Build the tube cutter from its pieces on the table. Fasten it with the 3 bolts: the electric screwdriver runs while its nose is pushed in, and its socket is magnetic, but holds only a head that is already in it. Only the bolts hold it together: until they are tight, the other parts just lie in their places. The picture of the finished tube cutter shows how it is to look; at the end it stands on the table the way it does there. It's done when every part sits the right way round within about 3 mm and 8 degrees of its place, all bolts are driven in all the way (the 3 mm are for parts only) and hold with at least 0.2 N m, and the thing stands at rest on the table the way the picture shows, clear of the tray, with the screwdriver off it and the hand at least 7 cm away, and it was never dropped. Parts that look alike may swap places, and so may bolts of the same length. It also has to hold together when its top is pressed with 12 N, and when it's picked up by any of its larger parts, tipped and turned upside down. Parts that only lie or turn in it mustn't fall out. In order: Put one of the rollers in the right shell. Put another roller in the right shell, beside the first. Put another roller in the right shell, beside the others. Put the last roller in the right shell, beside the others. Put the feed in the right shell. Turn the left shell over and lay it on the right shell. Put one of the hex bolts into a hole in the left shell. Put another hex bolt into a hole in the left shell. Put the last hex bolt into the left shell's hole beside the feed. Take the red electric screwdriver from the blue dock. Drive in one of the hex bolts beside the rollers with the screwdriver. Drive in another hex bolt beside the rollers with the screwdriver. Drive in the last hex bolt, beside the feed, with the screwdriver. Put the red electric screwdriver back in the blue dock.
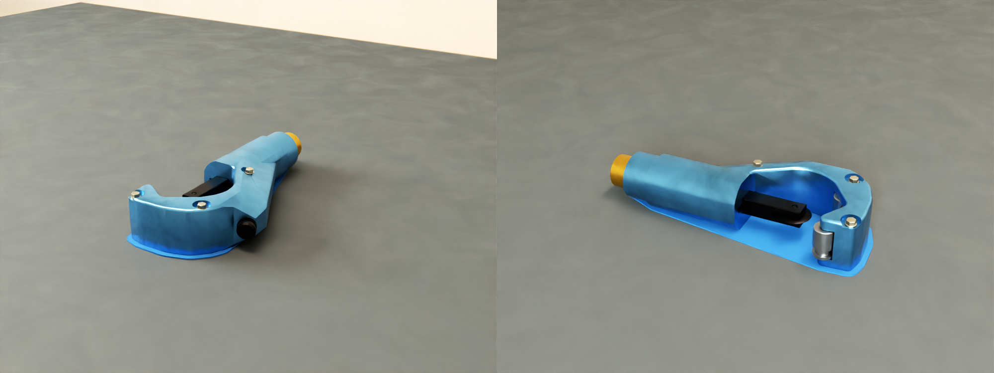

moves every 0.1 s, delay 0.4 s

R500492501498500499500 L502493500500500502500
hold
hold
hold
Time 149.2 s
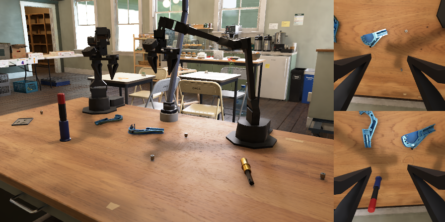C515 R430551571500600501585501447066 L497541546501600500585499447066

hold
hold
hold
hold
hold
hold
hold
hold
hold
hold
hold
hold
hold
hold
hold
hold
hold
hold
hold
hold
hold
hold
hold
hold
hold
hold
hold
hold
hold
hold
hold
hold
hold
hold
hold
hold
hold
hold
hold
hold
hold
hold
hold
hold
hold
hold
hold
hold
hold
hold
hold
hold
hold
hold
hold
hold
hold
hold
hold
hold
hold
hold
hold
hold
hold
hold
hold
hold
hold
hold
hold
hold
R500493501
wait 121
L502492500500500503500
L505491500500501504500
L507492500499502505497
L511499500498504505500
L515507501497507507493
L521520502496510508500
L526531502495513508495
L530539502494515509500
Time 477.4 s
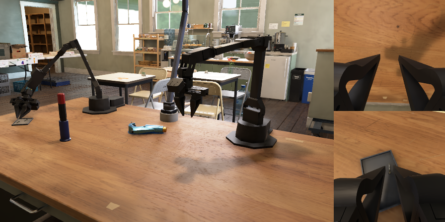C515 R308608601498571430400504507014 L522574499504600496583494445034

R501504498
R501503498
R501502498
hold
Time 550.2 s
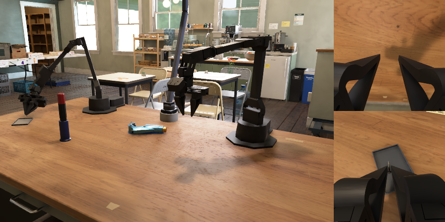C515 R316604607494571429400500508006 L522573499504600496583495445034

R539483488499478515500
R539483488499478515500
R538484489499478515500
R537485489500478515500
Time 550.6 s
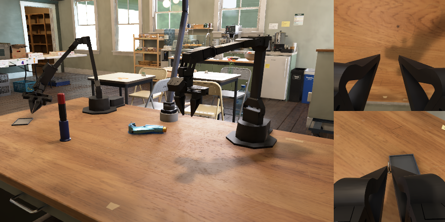C515 R325601605499571429401489490006 L522573499504600496583495445034

R536485490500478515500
R536485489500478515500
R536485490500478516500
R536486490500478516500
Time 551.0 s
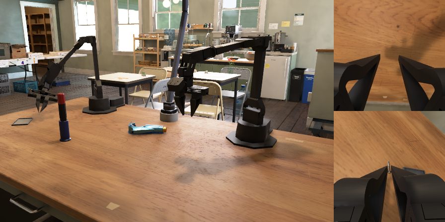C515 R338599601507572431410474465006 L522573499504600496583495445034

R536486490499478516500
R536486490499478515500
R536486490498478515500
R536487490498478515500
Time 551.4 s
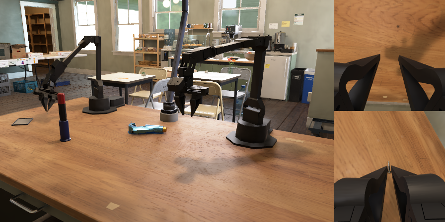C515 R349596598513574434425464445006 L522573499504600496583495445034

R536488489496478515500
R537489488494479514500
R536489488493479513500
R536489488493479513500
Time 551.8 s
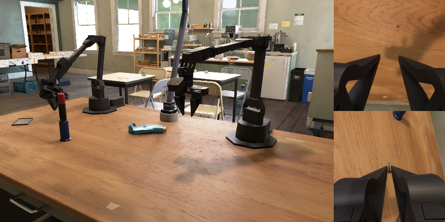C515 R360594596517576438446455429006 L522573499504600496583495445034

R536490488493479513500
R536490488492479513500
R536491488492478513500
R536491489493478513500
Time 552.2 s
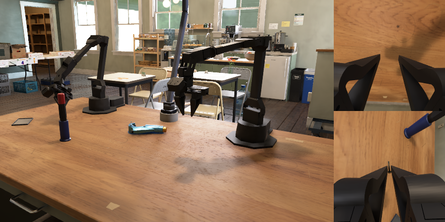C515 R371593592522577440471446421006 L522573499504600496583495445034

R535489488492478513500
R534487486491478514500
R534489485492478513500
R534493484493478513500
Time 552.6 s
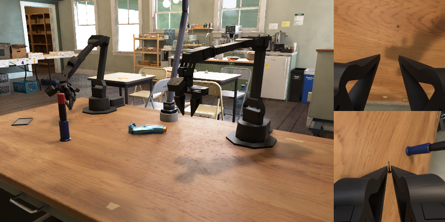C515 R382592589526576441497439421006 L522573499504600496583495445034

R535493484493478512500
R535494484493478512500
R535494485494478512500
R535494485493478513500
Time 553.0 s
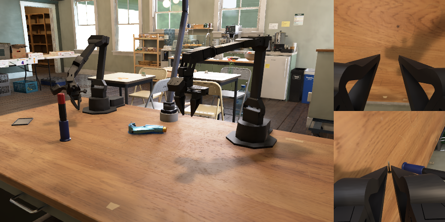C515 R393591586530577444523436426006 L522573499504600496583495445034

R535493485493478513500
R536493485493478512500
R536492485493478512500
R537492485493478512500
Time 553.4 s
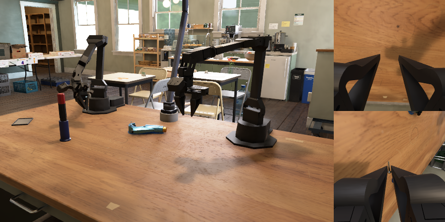C515 R404591583534578447548437438006 L522573499504600496583495445034

R537492485493478512500
R537492485492478512500
R537493485491478511500
R537493485490478510500
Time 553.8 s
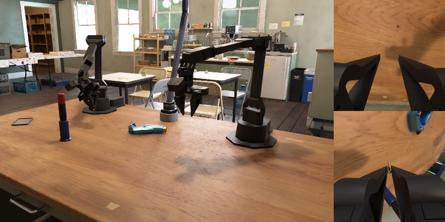C515 R415590580536579451568442456006 L522573499504600496583495445034

R537494484489478509500
R538495483489478508500
R539496483489478508500
R540496483489478508500
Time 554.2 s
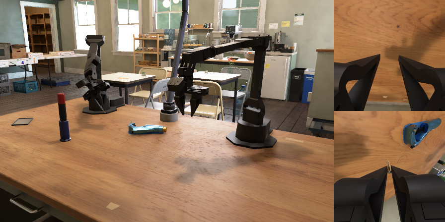C515 R426589577537581454583449477006 L522573499504600496583495445034

R539495484488478508500
R538495484488478508500
R538495484488477507500
R539496484488478507500
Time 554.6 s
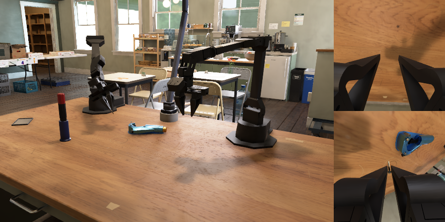C515 R437590574541580456590456503006 L522573499504600496583495445034

R539496485488478507500
R540496486489478507500
R540496485489478507500
R540495485489478507500
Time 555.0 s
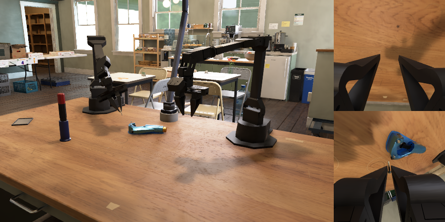C515 R447590571544579458590465526006 L522573499504600496583495445034

R539495485489478507500
R538495486489478507500
R536497487490479506500
R532499489491482505500
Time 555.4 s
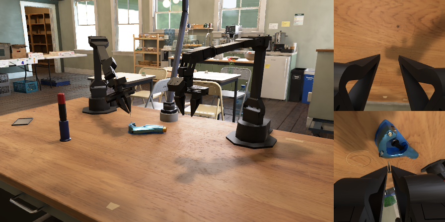C515 R459591567547579461582478553006 L522573499504600496583495445034

R525504492493487504500
R516510496496492502500
R509512497
R505510497
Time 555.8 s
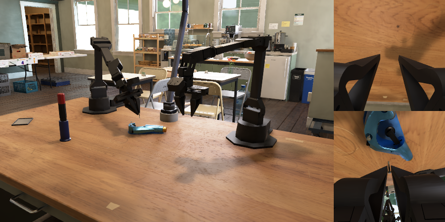C515 R470591563550579464568490573006 L522573499504600496583495445034

R504506497
R503503498
hold
hold
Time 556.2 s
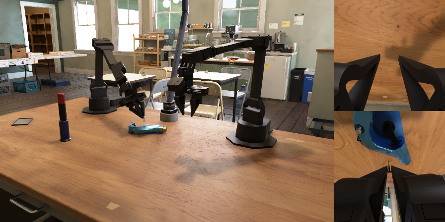C515 R474596563550579466561495579006 L522573499504600496583495445034

R501499500
hold
hold
hold
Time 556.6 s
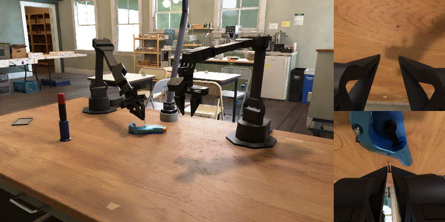C515 R475597562551579466561495579006 L522573499504600496583495445034

hold
hold
hold
hold
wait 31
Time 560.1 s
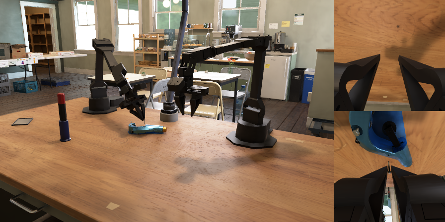C515 R475598562551579466561495579006 L522573499504600496583495445034

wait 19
R501498499
R501499499
R500502499
R499504499
R499506500
R499506499
R499505499
R499504499
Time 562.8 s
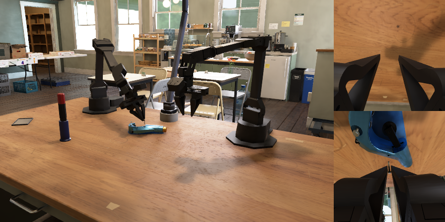C515 R475598562551579466561495579006 L522573499504600496583495445034

R499504500
R499503500
R501501499
R503497497499500500500
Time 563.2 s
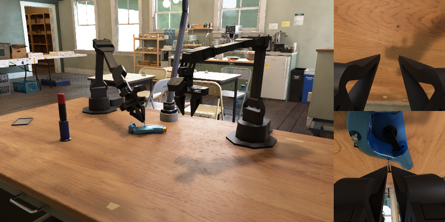C515 R475600562551579466561495579006 L522573499504600496583495445034

R504497496499499500500
R505495496
R505494495
hold
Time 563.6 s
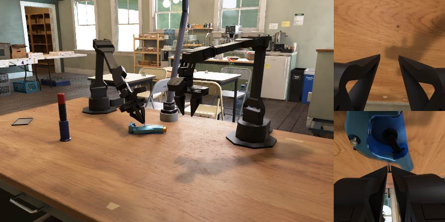C515 R475602562551579466561495579006 L522573499504600496583495445034

R503496497499500499500
R501499499
R501500500500501499500
R500500500
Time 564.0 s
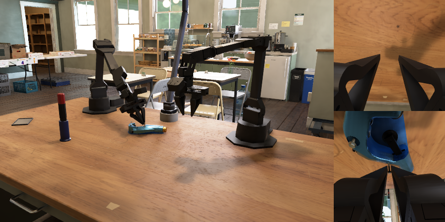C515 R475603562551579467560495580006 L522573499504600496583495445034

hold
hold
hold
hold
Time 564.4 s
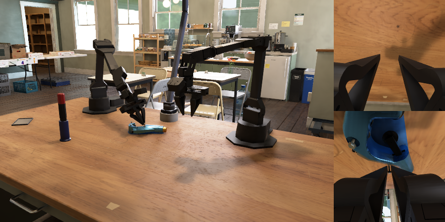C515 R475603562551579467560495580006 L522573499504600496583495445034

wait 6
R500499499
R500500500
R500501500
R500501499
hold
R500500498499500499500
hold
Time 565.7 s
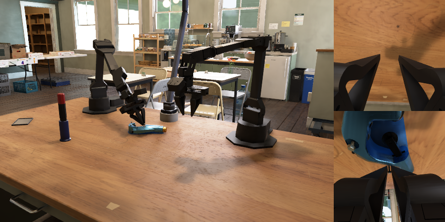C515 R475604562551580467561494579006 L522573499504600496583495445034

R500498497
R500498498499501499500
hold
R500497497499501499514
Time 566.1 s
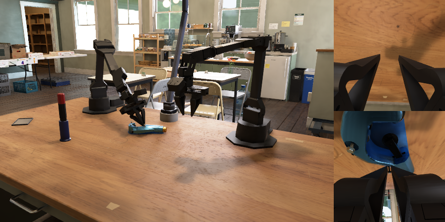C515 R475604562551579467561494579006 L522573499504600496583495445034

R500497498499501499508
hold
hold
R499498498
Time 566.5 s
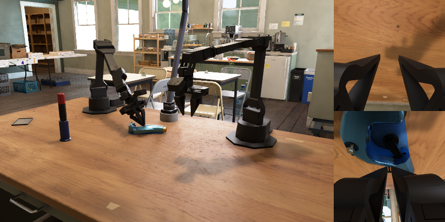C515 R475604562551579467560494580006 L522573499504600496583495445034

hold
hold
hold
hold
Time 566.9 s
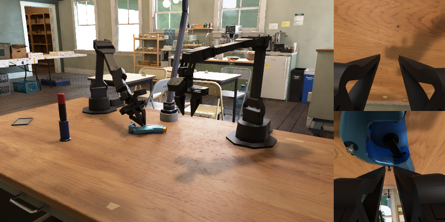C515 R475604562552579467560494579014 L522573499504600496583495445034

hold
hold
hold
hold
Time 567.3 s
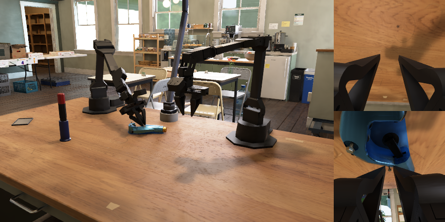C515 R475604562552579467560494579014 L522573499504600496583495445034

hold
hold
hold
hold
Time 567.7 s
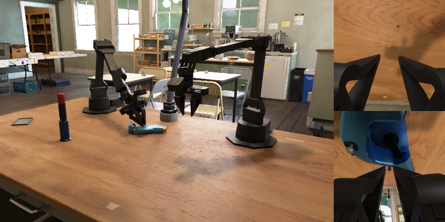C515 R475604562552579467560494579014 L522573499504600496583495445034

hold
hold
hold
hold
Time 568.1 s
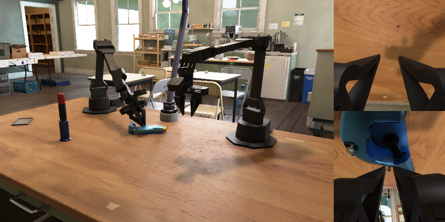C515 R475604562552579467560494579014 L522573499504600496583495445034

hold
hold
hold
hold
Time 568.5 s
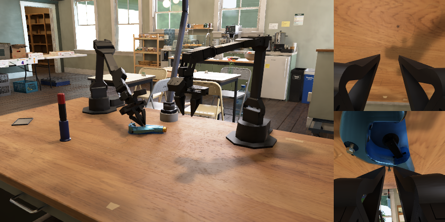C515 R475604562552579467560494579014 L522573499504600496583495445034

hold
hold
hold
hold
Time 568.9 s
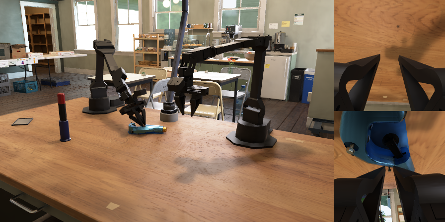C515 R475604562552579467560494579014 L522573499504600496583495445034

hold
hold
hold
hold
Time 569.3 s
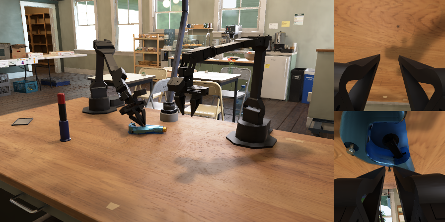C515 R475605562552579467560494579014 L522573499504600496583495445034

hold
hold
hold
hold
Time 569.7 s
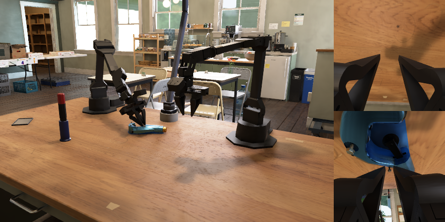C515 R475605562552579467560494579014 L522573499504600496583495445034

hold
hold
hold
hold
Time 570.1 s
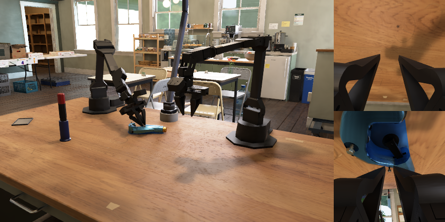C515 R475605562552579467561494579014 L522573499504600496583495445034

hold
hold
hold
hold
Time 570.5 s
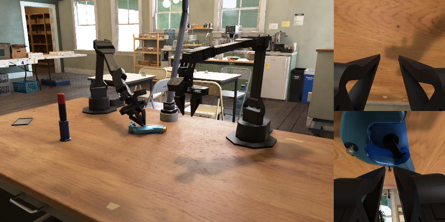C515 R475605562552579467561494579014 L522573499504600496583495445034

hold
hold
hold
hold
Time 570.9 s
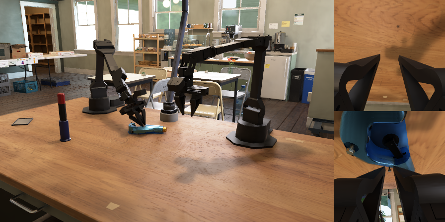C515 R475605562552579467561494579014 L522573499504600496583495445034

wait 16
R500491497498500499500
R500479496496500498500
R500469495495500497500
R499460495
R499452496494500497500
R498447498
R495444497494501498504
